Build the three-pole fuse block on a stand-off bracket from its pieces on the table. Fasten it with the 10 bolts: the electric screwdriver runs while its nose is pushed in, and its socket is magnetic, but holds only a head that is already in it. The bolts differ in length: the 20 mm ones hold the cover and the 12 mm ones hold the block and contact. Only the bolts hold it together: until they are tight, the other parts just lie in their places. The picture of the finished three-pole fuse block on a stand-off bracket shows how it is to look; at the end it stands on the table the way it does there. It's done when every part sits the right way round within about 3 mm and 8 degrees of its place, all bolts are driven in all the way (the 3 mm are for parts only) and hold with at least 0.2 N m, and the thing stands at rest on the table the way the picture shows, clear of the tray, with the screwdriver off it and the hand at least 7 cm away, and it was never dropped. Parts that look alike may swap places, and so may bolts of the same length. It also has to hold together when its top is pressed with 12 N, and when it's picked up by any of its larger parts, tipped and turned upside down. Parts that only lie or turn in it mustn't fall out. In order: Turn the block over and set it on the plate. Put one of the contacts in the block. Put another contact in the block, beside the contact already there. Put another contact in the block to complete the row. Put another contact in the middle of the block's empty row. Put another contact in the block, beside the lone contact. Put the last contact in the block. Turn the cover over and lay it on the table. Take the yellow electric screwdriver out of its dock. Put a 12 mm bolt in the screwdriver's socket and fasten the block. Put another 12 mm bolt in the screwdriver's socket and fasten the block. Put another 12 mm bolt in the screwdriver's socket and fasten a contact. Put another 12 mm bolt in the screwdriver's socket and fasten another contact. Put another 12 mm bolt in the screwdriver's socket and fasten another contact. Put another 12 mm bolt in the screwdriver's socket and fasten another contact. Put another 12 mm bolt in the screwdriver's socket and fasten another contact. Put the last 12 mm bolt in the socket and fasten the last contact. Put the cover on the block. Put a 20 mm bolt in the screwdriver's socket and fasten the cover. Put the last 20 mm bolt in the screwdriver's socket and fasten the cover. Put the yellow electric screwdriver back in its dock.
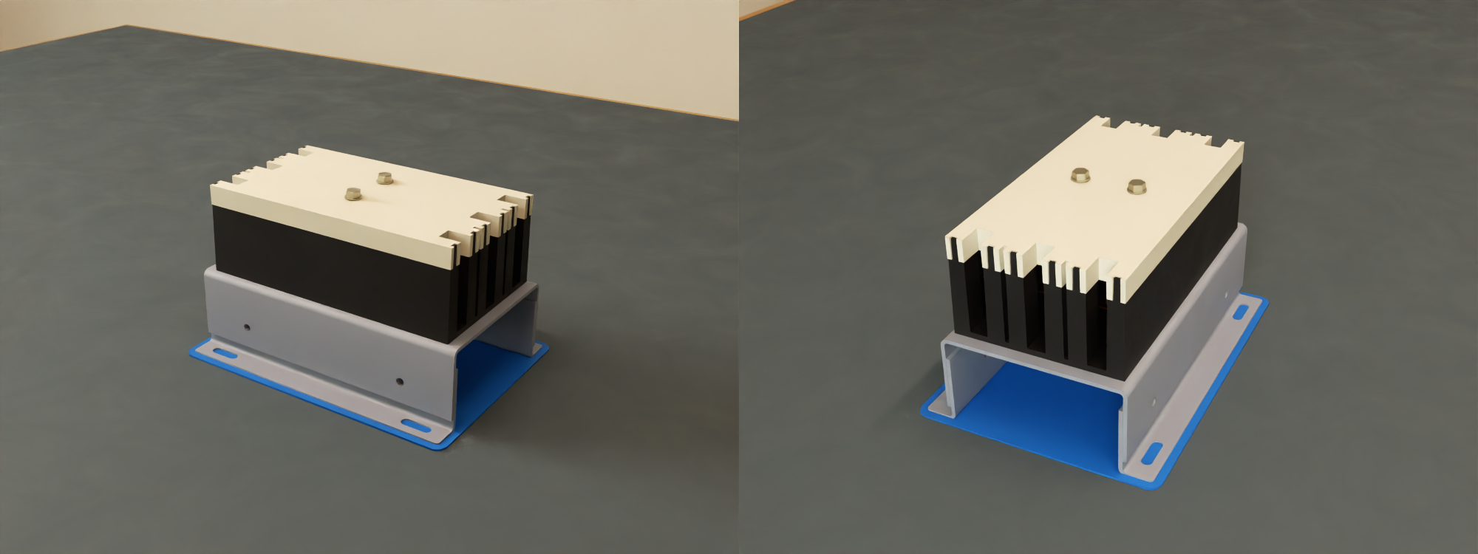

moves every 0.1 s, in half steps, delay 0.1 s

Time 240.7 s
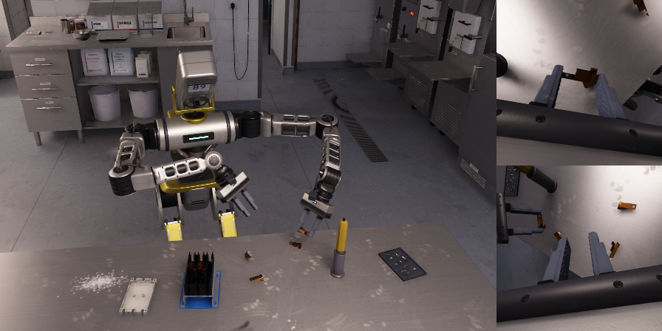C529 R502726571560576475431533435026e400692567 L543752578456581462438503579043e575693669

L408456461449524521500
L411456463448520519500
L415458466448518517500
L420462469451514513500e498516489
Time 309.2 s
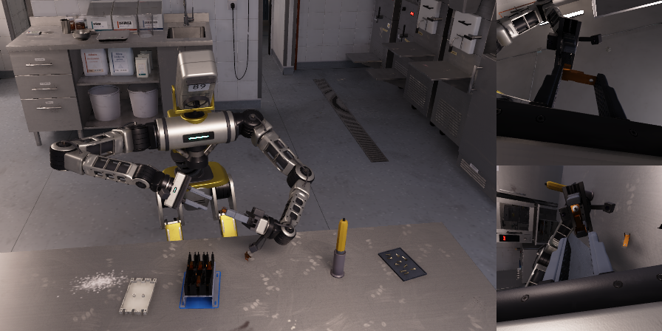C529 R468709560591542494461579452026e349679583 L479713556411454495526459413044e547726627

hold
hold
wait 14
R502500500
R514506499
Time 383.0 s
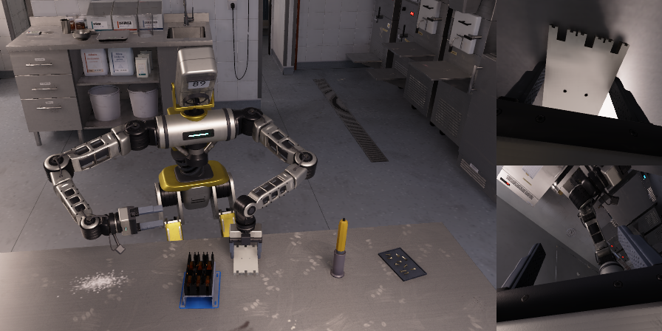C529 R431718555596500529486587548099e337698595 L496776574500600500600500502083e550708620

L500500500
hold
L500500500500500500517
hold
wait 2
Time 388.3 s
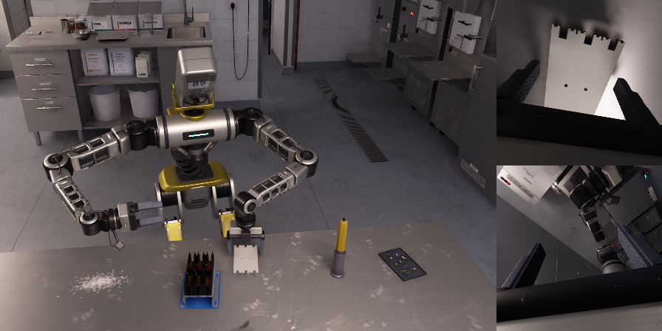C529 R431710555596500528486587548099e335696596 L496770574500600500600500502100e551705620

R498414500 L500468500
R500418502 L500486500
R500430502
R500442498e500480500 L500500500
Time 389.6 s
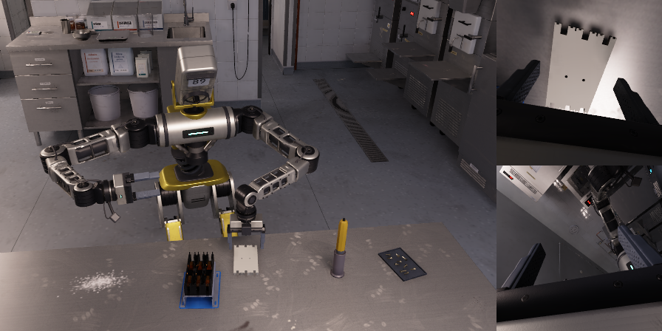C529 R431688555596500529485587547099e335690596 L497766574500600500600500503100e551702621

R523500498500494500500 L518500511500494500500 B500500526
R527500499500494500500 L520500514500494500500 B500500534
R529500499500494500500 L522502514500492500500 B500500540
R526500501500494500500 L520502514500492500500 B500500546
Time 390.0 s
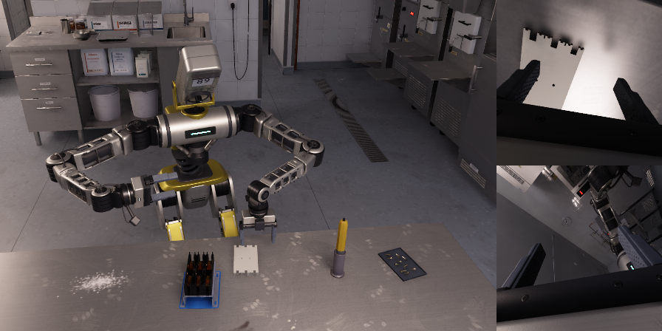C529 R449688554590500543478587545099e348691581 L511766584500600500598500518100e559702637

R524500502500494500500 L518500513500494500500 B500500553
R524500502500494500500 L517500515500494500500 B500500559
R524500504500494500500 L515500517500494500500 B500500564
R521500506500494500500 L514500515500496500500 B500500569
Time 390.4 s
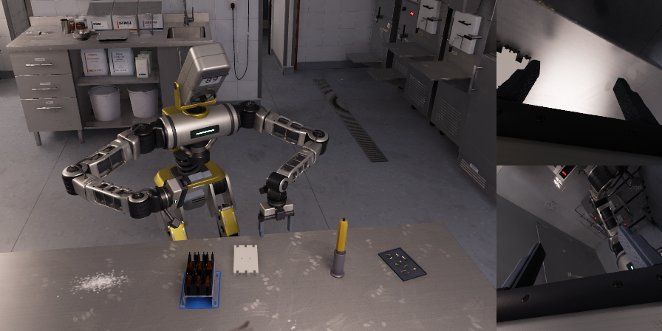C529 R474688558578500562469587539099e370692563 L528766600500600500592500540100e565701661

R519500506500496500500 L512500514500496500500 B500500573
R517500505500496500500 L510500514500496500500 B500500577
R513500506 L508500514500496500500 B500500580
R511500506500498500500 L506500511 B500500582
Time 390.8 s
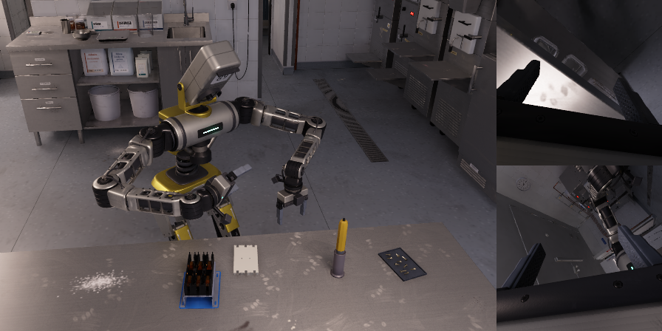C529 R501688569560500580460587530099e400692548 L543766624500600500579500562100e564701693

R509500506500498500500 L504500509500498500500 B500500583
R506500503500498500500 L503500507500498500500 B500500584
R504500503 L501500504 B500500585
B500500585
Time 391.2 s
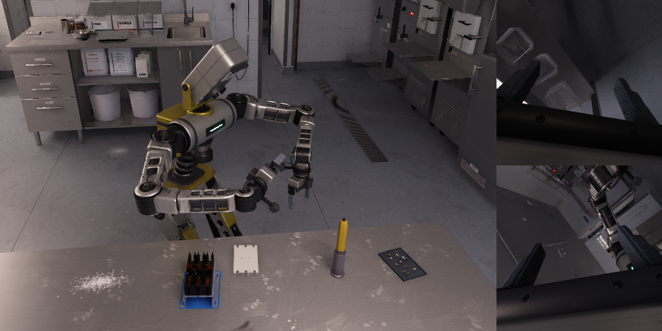C529 R526688588536500593454587518099e434692541 L551766652500600500560501580100e554701724

B500500583
R498500500 L500500498 B500500581
R496500497 L499500496 B500500578
R495500493500502500500 L499500494 B500500575
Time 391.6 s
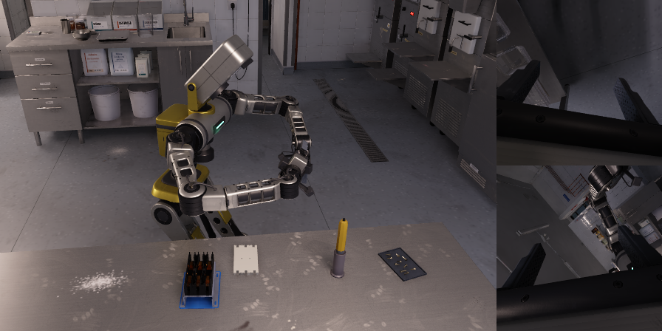C529 R543688610513500599451587506099e465692542 L552766679500600499539501592100e538701749

R494500491500504500500 L502500490502502500500 B500500572
R494500489 L502500488502504500500 B500500568
R494500487500504500500 L503498486500504500500 B500500562
R495500483500504500500 L503500484500504500500 B500500556
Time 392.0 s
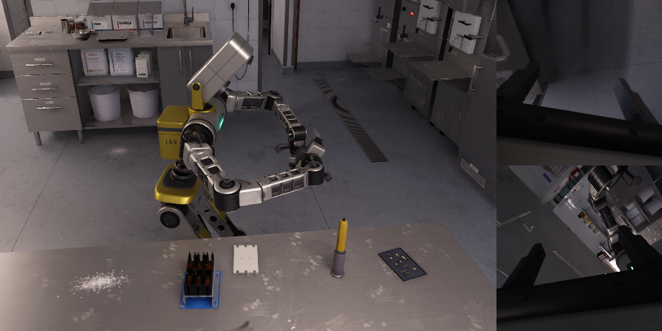C529 R552688629495500600450587497099e488692548 L549766698500600500521500598100e521701764

R493500480500506500500 L504500480500506500500 B500500551
R493500480500506500500 L506500481500506500500 B500500545
R491500480500506500500 L508500481500506500500 B500500537
R492500476500506500500 L508500477500506500500 B500500530
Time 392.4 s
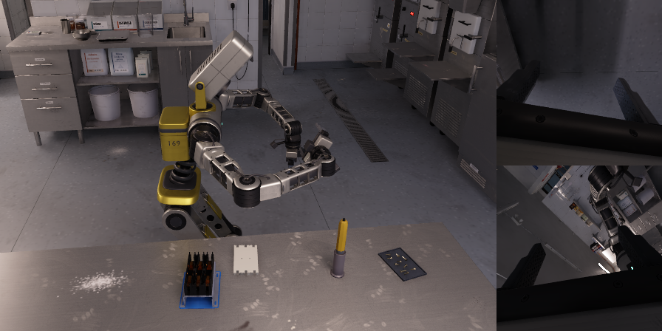C529 R555688640485500599451587493099e500692552 L545766708499600500512500599100e510702770

R493500472500506500500 L508500477500506500500 B500500523
R495498473500506500500 L508500477500506500500 B500500516
R493498474500506500500 L509500475500506500500 B500500508
R493500474500506500500 L509500475500506500500
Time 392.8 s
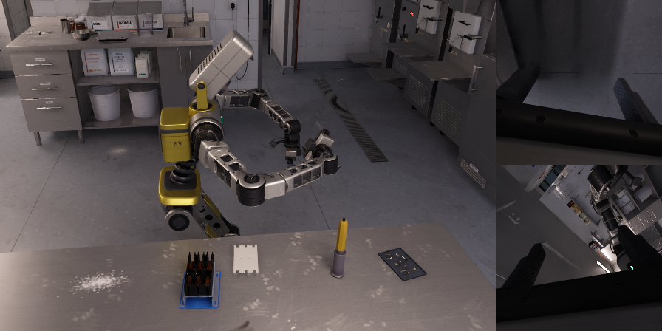C529 R555688640485500599451587492099e500691551 L545766709499600500511500599100e508702769

R494500477500506500500 L508498479500506500500
R497500485500504500500 L506500487500504500500
R497500493 L503500492
hold
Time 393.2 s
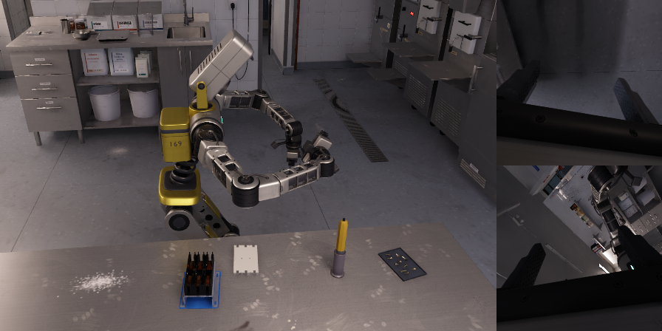C529 R554688637488500599451587494099e497691549 L547766705499600500514500599100e510702766

hold
L500500500
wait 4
B505500500
B515500500
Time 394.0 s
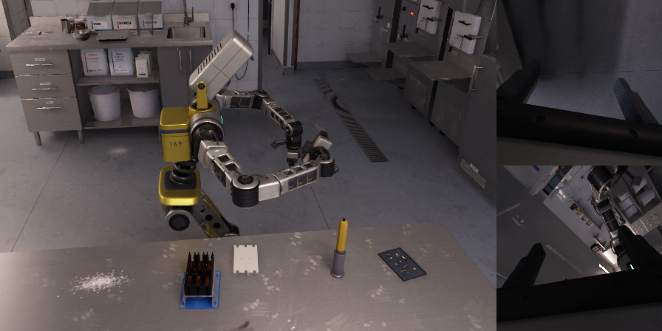C529 R555688637488500599451587494099e497691549 L547766705500600500514500599100e511702766

B527500500
B537500500
B546500500
B553500500
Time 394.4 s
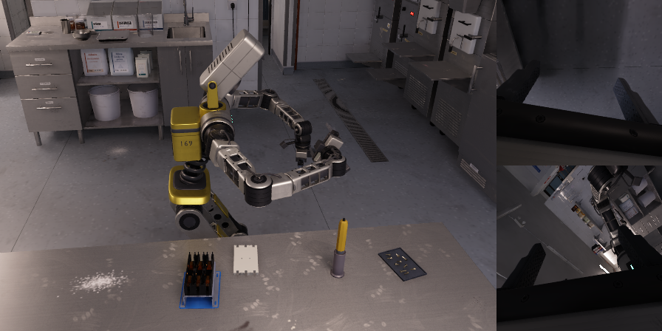C529 R569688639488500599451587494099e512691551 L562766707500600500514500599100e525702768

B559500500
B564500500
B567500500
B568500501
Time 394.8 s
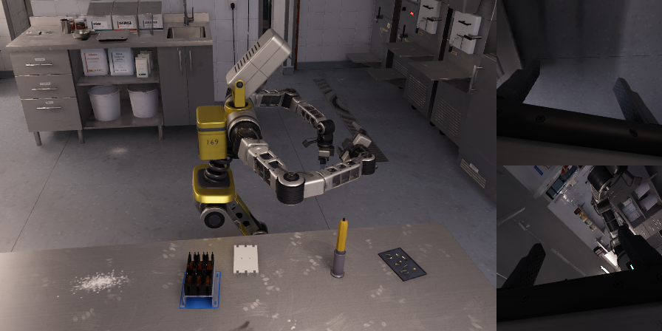C529 R596688642488500599451587494099e539691554 L589766710499600500514500599100e552702772

B567500501
B565500500
B560500500
B554500500
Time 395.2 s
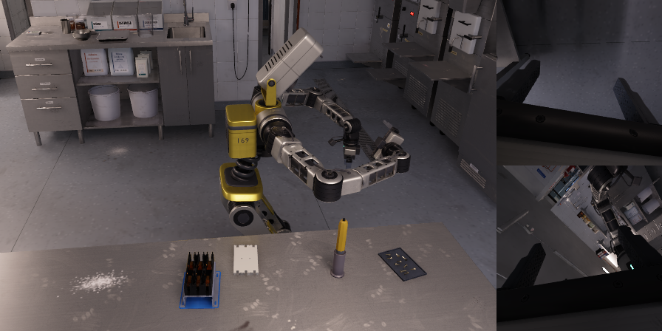C529 R621688645488500599451587494099e561691557 L614766714499600500514500599100e573702774

B547500500
B538500500
B528500500
B517500500
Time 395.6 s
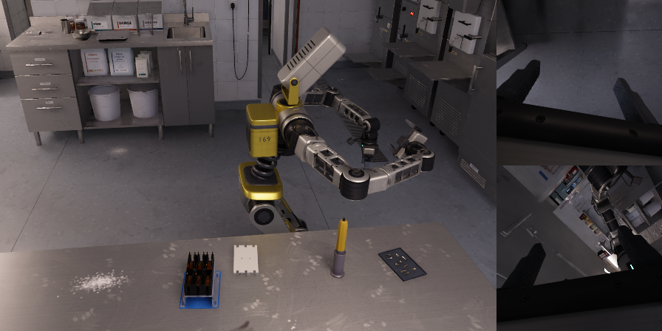C529 R642688648487500599450587494099e584691560 L634766716499600500514500599100e597702777

B507500500
hold
hold
hold
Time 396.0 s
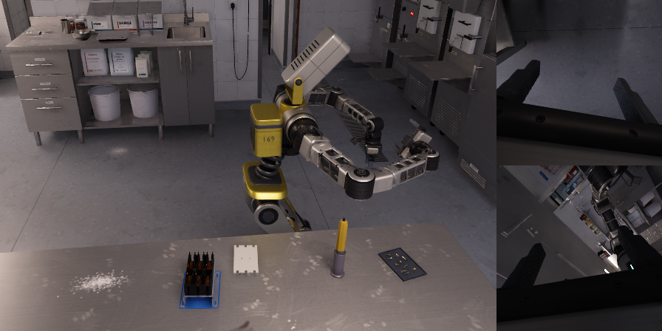C529 R643688648488500599451587494099e586691560 L635766716499600500514500599100e598702777

hold
hold
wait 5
B500500499
R498500498 L500500498 B500500495
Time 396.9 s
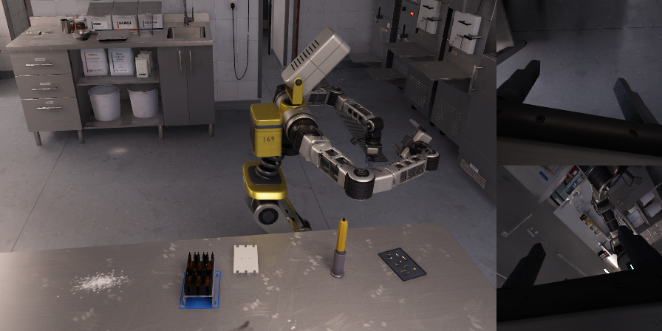C529 R643688648488500599451587494099e586691560 L635766716499600500514500599100e599702777

R498500491500502500500 L503500492500502500500 B500500488
R495500483500504500500 L505500483500504500500 B500500481
R492500476500506500500 L506500477500506500500 B500500473
R491500474500508500500 L507500475500508500500 B500500465
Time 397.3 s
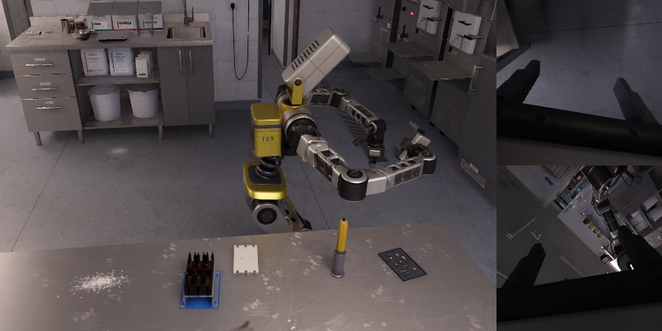C529 R640688639496500600450587498099e576690556 L638766708499600500522500598100e605702771

R491500474500508500500 L507500475500508500500 B500500458
R490500476500506500500 L505498474500506500500 B500500452
R488500477500506500500 L502498476500506500500 B500500446
R488500479500506500500 L502500478500506500500 B500500441
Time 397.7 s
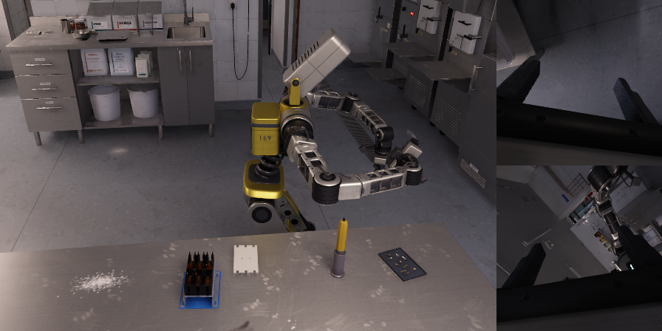C529 R630688619515500599451587507099e551689550 L641766687499600500540500592100e619703755

R487500481500504500500 L502500480500506500500 B500500436
R489500484500504500500 L501500482500504498500 B500500431
R488498486500504500500 L499500482500504498500 B500500426
R488498488500504500500 L497500483500504500500 B500500422
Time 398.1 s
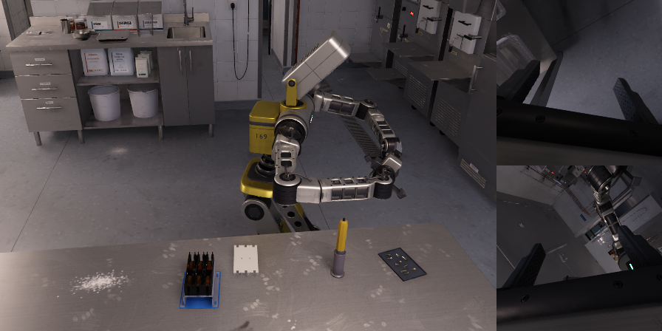C529 R613688597538500592454587519099e519688549 L640766661500600501561500579100e632703731

R488500490500504500500 L497500485500504500500 B500500420
R489500492 L496500487500504500500 B500500418
R493500495500502500500 L498500491 B500500416
R495500495 L497500495498502500500 B500500415
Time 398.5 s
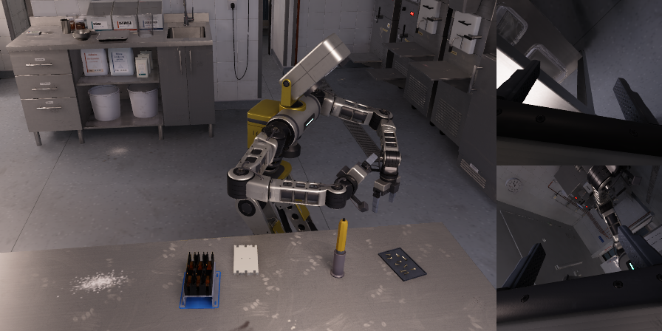C529 R587688579562500579461587531099e485687558 L630766633499600501580500560100e641703703

L499500496 B500500415
R498500500 B500500416
L500500500 B500500418
R502500502 L501500504 B500500420
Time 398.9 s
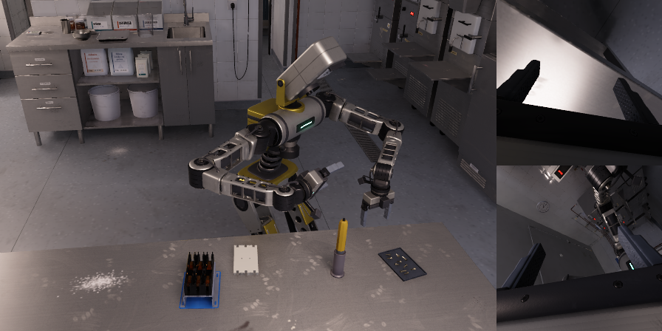C529 R560688568580500561470587539099e455687574 L615766609500600500593500538100e643703675

R506500503 L503500505500498500500 B500500422
R508500501500498500500 L505500505 B500500425
R510500502 L507500507500498500500 B500500429
R514500501500498500500 L509500508500498500500 B500500433
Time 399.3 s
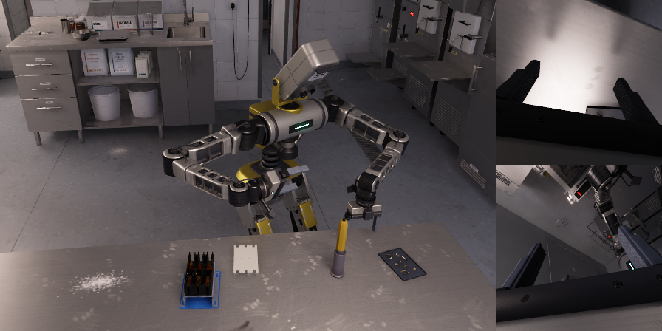C529 R538688565590500544478587545099e439687588 L600766595500600500598500519100e641703656

R516500501500496500500 L511500508500496500500 B500500438
R516500499500496500500 L513500508500494500500 B500500444
R518500499500494500500 L516500511500494500500 B500500450
R523498498500494500500 L518500511500496500500 B500500457
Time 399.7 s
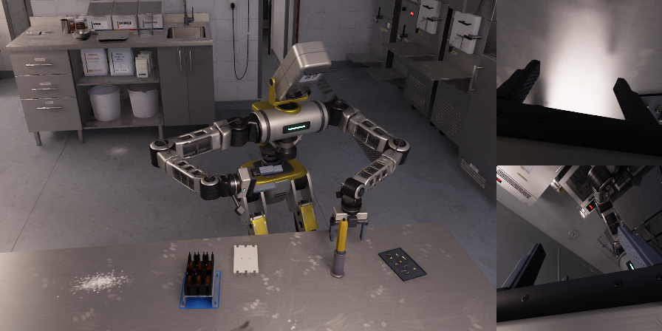C529 R520688565595500530485587548099e425688605 L586766585500600501600500505100e637703638

R525500498500494500500 L518500511500496500500 B500500464
R525500496500494500500 L521500510500494500500 B500500470
R525500496500494500500 L523500510500492500500 B500500477
R525500496500494500500 L522500512500492500500 B500500485
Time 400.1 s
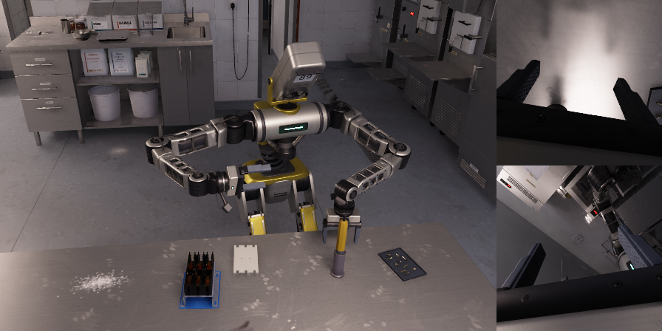C529 R514688566597500524488587548099e420690613 L580766582500600500600500498100e635702628

R527500497500494500500 L524500513500494500500 B500500493
R527500497500494500500 L522500512500494500500
R525500496500494500500 L519500510500494500500
R515500497500496500500 L513500506
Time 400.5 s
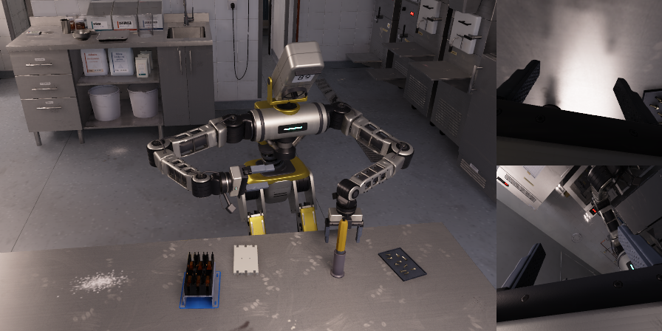C529 R518688566596500528486587548099e422691609 L584766584500600500600500502100e638702630

R506500499 L508500503500498500500
hold
hold
hold
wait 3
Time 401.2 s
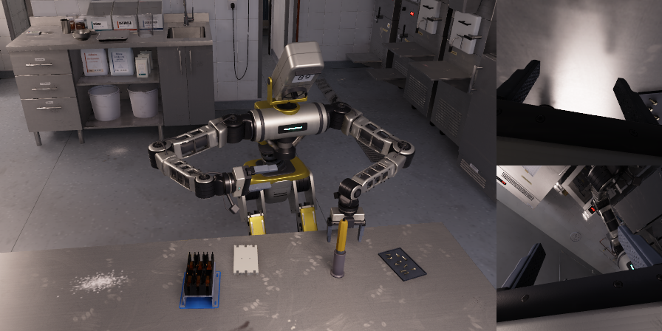C529 R519688566596500528486587548099e423691608 L585766585500600500600500503100e639702631

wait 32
R513506498495500507460 L509498496500488500510
R534516494484500521460 L525494486500468500500
R559526489471498535460 L543490477500450500500
R576534485463494546472 L556486472500434500500
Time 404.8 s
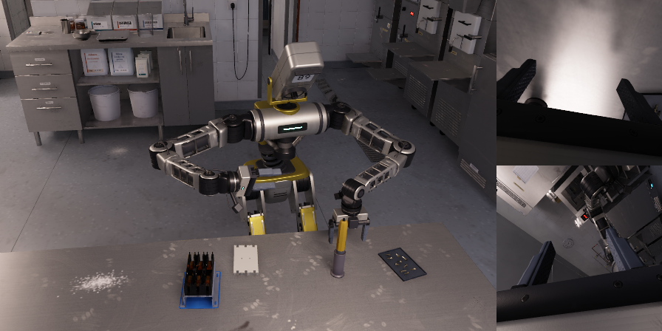C529 R525691565594517528473589538059e427690603 L590765582500600500597500524110e641702632

R583538483460492552500 L565484467500426500500
R584540483459490556500 L567484466498424500500
R583540483459488556500 L565486465498424500500
R581538480461484556500 L565486467500422500500
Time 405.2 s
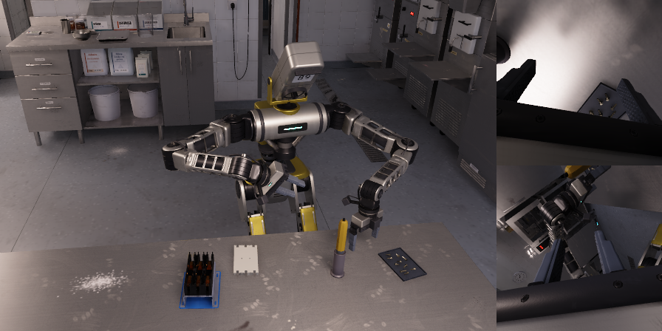C529 R541698562580555525441580512042e438684592 L602762576500600500574500567110e643701634

R579538480463482556500e625430452 L565486467500422500500
R577538482465482557500 L565484467500424498500
R572536485467480557500 L563484469498426498500
R570532484471478556500 L558488470498426500500
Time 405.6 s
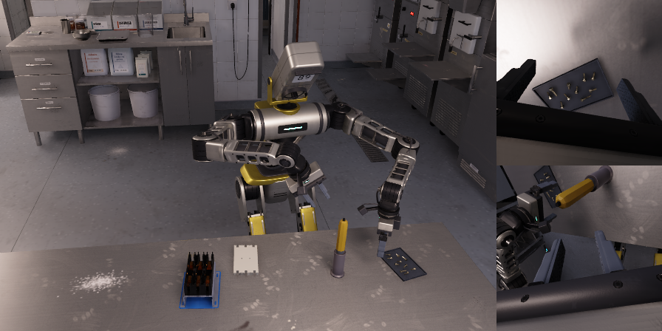C529 R560707557542590513412544482042e473668581 L618758568500600500519500598110e644699635

R566526486476480551500 L556490472498432500500
R555522488482482543500 L547490474500442500500
R543518490485486536500 L536490480500452500500
R534514490489488528500 L529492485500464500500
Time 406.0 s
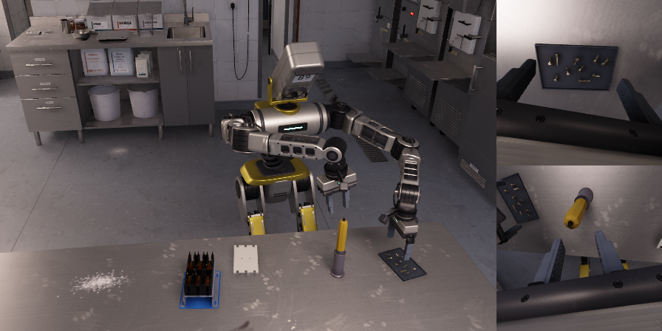C529 R571712554512599504407512467042e497664583 L627757563500600500478500598110e643698633

R525508495493492517500 L520494489498476500500
R511504498499496508500
L500500500500498498500
R500502500 L500500500
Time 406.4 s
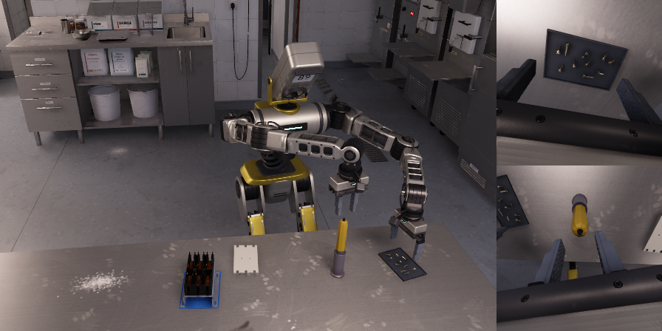C529 R575713553500600500408500462042e512665587 L630756561500600500464500593110e642698632

hold
hold
hold
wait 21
R500506500
